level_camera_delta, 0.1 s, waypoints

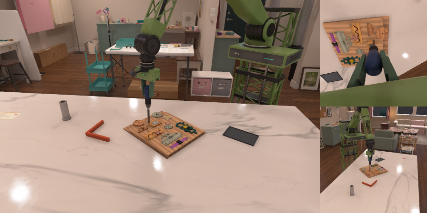R -58 410 915, -1 100 -1, -80 0 59, 34. Base. Camera 593, 0 45 89, 100 0 0

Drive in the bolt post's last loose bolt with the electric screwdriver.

R501505501500500500490 B500500499
